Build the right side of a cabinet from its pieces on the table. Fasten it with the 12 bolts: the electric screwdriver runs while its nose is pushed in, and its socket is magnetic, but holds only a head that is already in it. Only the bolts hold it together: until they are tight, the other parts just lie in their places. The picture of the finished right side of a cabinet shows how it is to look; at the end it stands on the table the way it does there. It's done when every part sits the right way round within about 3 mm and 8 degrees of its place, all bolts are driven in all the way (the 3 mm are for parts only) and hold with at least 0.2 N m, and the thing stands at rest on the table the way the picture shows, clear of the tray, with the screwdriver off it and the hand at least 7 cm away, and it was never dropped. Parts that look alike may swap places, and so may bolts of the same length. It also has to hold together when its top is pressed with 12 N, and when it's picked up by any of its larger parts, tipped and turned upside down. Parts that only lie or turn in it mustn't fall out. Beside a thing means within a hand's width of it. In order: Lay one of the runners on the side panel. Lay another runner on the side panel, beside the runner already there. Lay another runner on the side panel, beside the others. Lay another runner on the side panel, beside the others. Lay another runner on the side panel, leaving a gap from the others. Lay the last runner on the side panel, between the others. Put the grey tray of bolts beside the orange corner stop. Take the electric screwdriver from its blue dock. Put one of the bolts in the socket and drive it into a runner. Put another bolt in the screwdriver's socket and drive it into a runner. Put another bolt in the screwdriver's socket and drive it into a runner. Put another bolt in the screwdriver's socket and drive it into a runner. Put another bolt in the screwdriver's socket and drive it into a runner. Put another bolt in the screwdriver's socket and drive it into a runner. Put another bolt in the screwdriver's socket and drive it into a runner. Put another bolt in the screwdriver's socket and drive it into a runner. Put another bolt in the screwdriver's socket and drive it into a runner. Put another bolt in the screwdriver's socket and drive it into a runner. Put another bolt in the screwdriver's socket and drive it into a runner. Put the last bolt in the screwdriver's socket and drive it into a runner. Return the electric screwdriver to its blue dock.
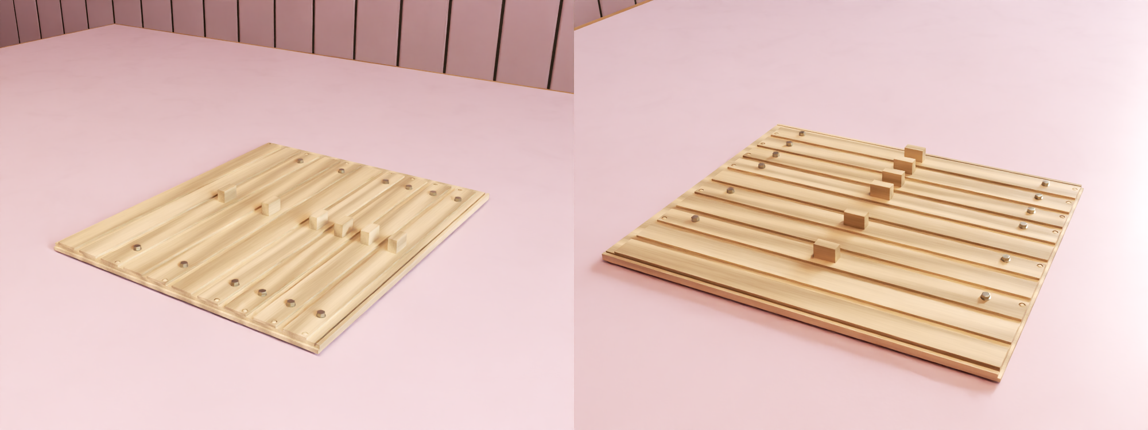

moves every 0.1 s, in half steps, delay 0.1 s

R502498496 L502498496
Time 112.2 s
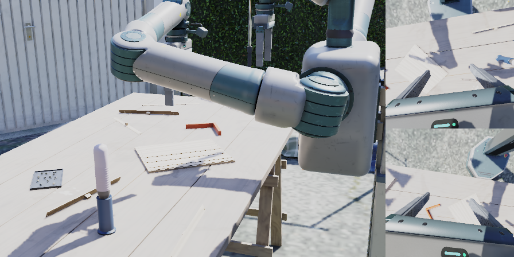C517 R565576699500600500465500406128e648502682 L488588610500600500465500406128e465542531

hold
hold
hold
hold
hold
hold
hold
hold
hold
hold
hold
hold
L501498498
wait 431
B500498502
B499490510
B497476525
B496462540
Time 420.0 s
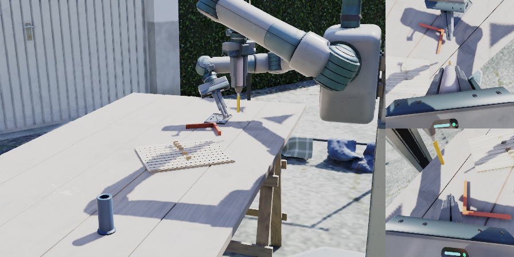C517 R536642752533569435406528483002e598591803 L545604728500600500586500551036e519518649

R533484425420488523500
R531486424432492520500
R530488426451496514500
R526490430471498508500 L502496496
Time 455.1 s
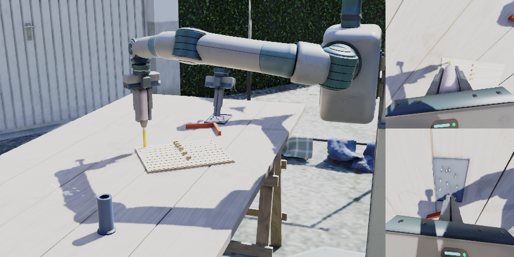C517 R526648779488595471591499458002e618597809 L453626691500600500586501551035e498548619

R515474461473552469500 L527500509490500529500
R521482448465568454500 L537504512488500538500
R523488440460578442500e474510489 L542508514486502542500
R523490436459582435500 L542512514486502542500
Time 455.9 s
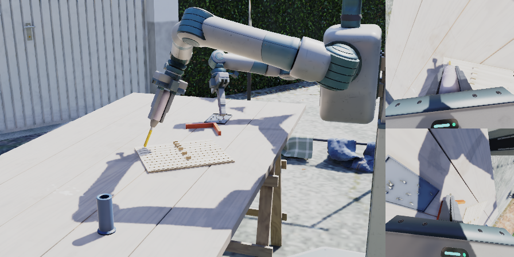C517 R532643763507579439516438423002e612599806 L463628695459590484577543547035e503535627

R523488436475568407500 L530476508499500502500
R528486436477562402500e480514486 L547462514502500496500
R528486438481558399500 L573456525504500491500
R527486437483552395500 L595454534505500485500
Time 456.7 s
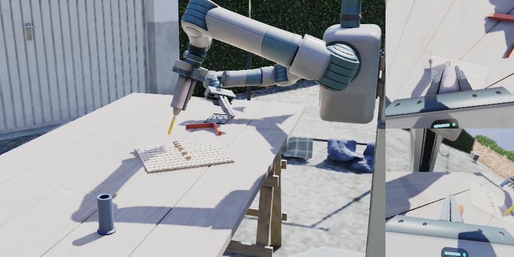C517 R540639742529540413411477460002e606605801 L487618705467594487580535548035e507527632

R524494434498512459500 L633462551509500478500
R522496442497506479500 L632462550509500478500
R516496454 L631462552509500478500
R510498467 L629460551509500478500
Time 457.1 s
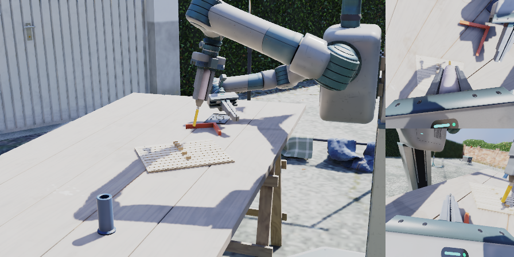C517 R544639732531531410406500467002e607608800 L508612714479597492584522550035e511524637

R505498480 L627460550509500478500
R504500488 L625458549508500479500
L622458547508500479500
L612462544507500481500
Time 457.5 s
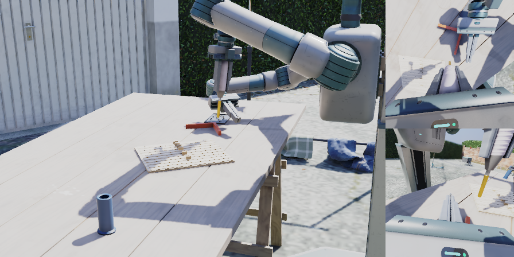C517 R545639729531530410406500467002e608609800 L529605723491600497586510550035e514522643

L590472534506500483500e518498531
L564486520
L534498508504500493500
L515506501
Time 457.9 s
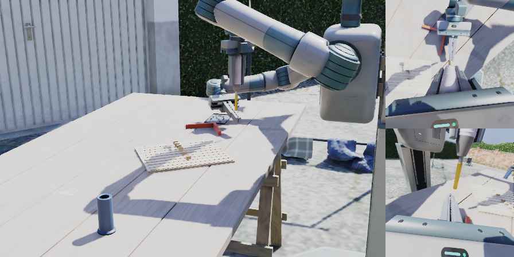C517 R545639729531530410406500467002e608609800 L544602729499600500586501551035e518521649

L504506496
L502504496
L502500496
hold
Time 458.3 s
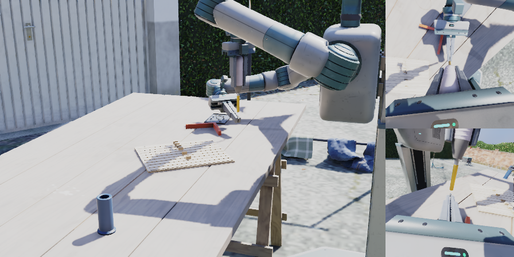C517 R545639729531530410406500467002e608609800 L545603729500600501586499551035e517522649

hold
hold
hold
hold
hold
hold
L502496496
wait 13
L502500496
R501496498 L502508496
R500496500 L502514496
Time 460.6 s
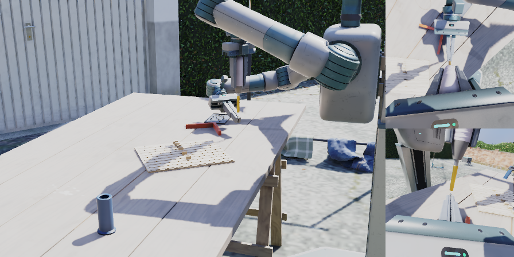C517 R545639729531530410406500467002e608609800 L545604729500600501586499551035e517522649

R499498502 L500516496
R499498502 L500512496
L502508496
L502504496
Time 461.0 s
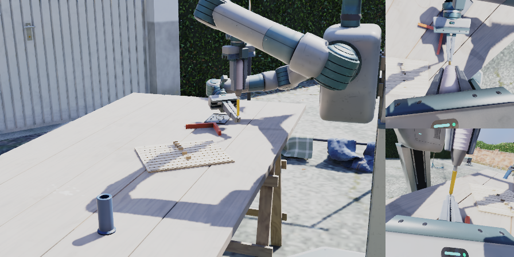C517 R545639729531530410406500467002e608609800 L545607729500600501586499551035e517524650

L502502496
L502502496
R502494496
R502494496
R503494495
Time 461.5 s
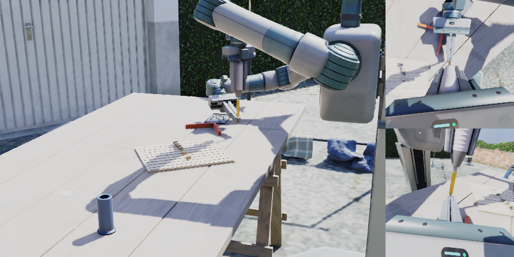C517 R545639729531531410406500467002e608609800 L545608729500600501586499551035e516524649

R503494495
R504494493
R503494495504500502500
R501496498510500503500
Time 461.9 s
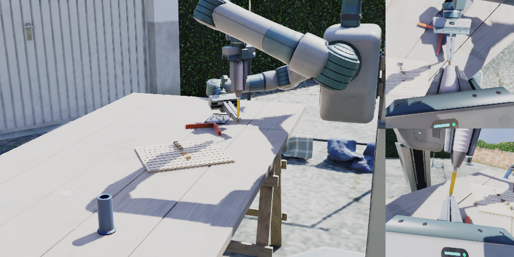C517 R545639729531531410406500467002e608609800 L545608728501600500586499551035e517524650

R501496503517500506500
R501496503521500508500
R499494502521500508500 L502498496
R499494502520500505500
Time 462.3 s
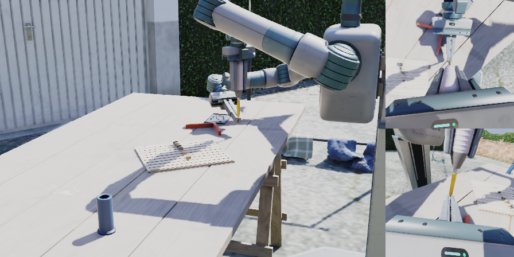C517 R545639729530541414406500467002e608606802 L545608729501600501586499551035e516524650

R499494502516500504500
R499494502512500504500 L501498498
R500494500
hold
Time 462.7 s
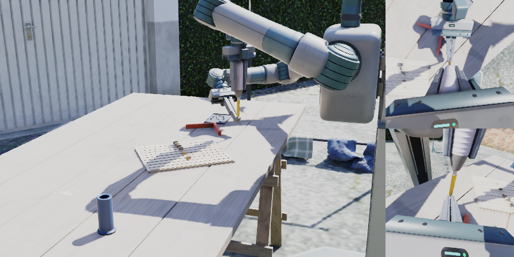C517 R545639730529550418406500467002e608603803 L545607729500600501586499551035e517524649

R501496498500500500500
hold
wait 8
L502498496500486500500
L502498496500452500500
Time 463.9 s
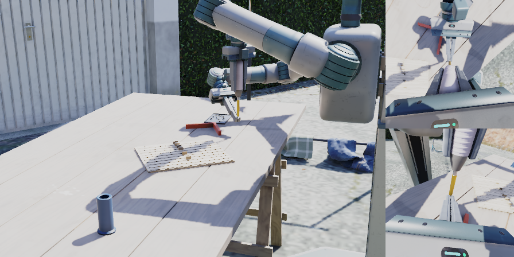C517 R545639730528550418406500467002e608602803 L545607729500600501586499551035e517524650

L502496496500418500500
L504496497500396500500
L504496497500416500500
L504498497500482500500
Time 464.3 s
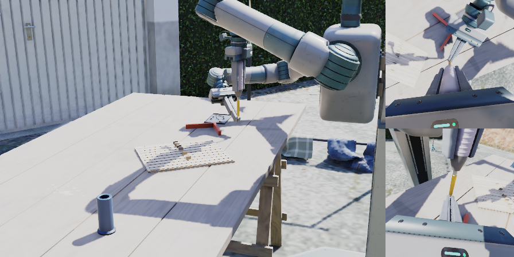C517 R545639730528550418406500467001e608603803 L545607729500600501555499584035e518521650

L504498497500552500500
L502498496498596499500
L502498496498610499500
L502498496499612497500e482538500
